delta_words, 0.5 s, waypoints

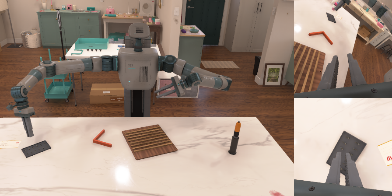R -666 907 1277, 16 96 -22, -85 25 46, 10. L 88 747 1532, -91 42 -3, -32 -65 69, 24. Base. Camera 1775, 1 45 89, 100 -3 0

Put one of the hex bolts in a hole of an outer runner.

R left 16 down 19 away 5 tipnear 26 ccw 29 tipright 2 L right 1 tipaway 0 B500500500
